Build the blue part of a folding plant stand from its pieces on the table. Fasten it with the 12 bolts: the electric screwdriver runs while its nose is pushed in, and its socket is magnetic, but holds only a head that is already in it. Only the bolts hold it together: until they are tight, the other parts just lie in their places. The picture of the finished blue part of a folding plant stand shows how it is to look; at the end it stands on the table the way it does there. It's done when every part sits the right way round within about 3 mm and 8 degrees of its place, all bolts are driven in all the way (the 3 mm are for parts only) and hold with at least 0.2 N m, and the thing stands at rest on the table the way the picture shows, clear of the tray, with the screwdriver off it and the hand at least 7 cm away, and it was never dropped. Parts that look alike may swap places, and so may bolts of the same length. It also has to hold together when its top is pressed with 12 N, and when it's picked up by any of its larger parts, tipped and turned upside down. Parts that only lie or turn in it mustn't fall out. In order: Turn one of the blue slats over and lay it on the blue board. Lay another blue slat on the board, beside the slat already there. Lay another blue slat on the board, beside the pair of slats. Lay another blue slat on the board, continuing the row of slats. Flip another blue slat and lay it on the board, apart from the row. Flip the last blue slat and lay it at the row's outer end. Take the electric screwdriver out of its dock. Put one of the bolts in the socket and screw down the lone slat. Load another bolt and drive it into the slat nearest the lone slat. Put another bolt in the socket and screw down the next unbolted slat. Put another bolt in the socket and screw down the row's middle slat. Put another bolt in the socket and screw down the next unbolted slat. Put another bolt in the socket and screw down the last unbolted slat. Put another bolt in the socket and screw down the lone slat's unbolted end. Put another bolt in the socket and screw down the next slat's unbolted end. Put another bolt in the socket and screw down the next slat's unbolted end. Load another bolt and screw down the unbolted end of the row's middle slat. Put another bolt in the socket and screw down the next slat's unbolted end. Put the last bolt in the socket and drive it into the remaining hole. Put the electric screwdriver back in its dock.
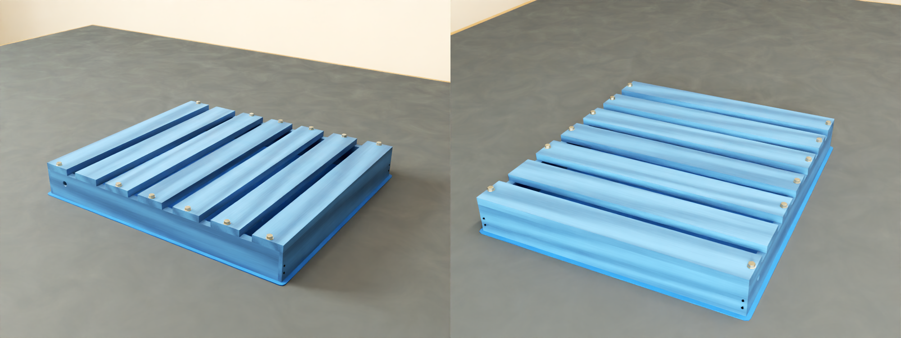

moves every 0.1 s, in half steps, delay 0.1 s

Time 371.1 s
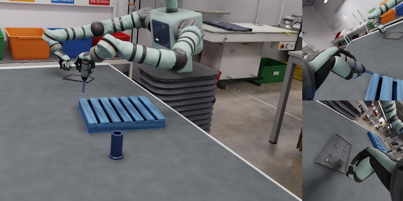C520 R393629695501600500586499449001t515529590i515549591m506537563e428576750 L441594585486592536591526467026t513482604i520444605m505444605e535573585

hold
Li498513496
hold
Lt503474492
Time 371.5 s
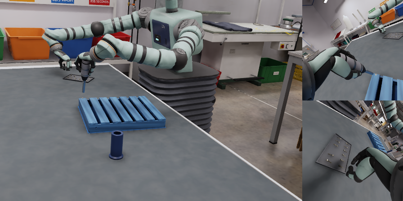C520 R393629695501600500586499449001t515529590i515549591m506537563e428576750 L441594585486592536591526467026t513482604i520444605m505444605e535573585

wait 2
R504502504
R506508504
R510518506
R512530510
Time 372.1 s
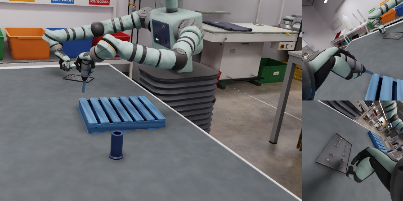C520 R394630696501600501586499449001t515529590i515549591m506537563e429578750 L441594585486592536591526467026t513482604i520444605m505444605e535573585

R510532510
R508530508
R504522504
R504514504
